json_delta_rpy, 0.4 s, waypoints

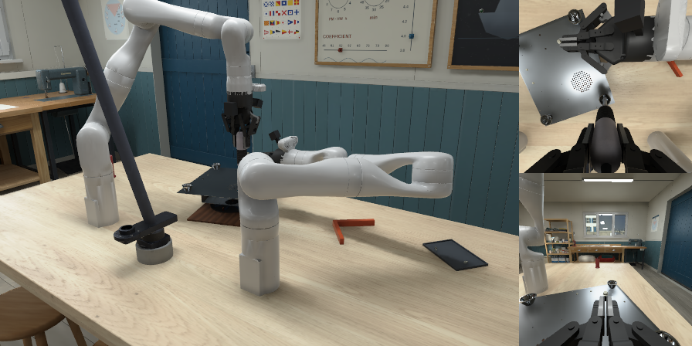R 430 -21 188, 0 100 -9, 100 0 0, 2. L 292 -87 288, 0 0 -100, 0 -100 0, 31. Camera -679 -907 599, 75 58 -31, 61 -79 -2

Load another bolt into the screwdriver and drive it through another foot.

{"right": {"position": {"x": 0.1, "y": -0.1, "z": 0.2}, "grip": 0.01}, "left": {"position": {"x": 0.8, "y": 0.3, "z": -3.2}, "rotation": {"roll": -0.4, "pitch": 0.2, "yaw": -0.3}, "grip": 0.25}}
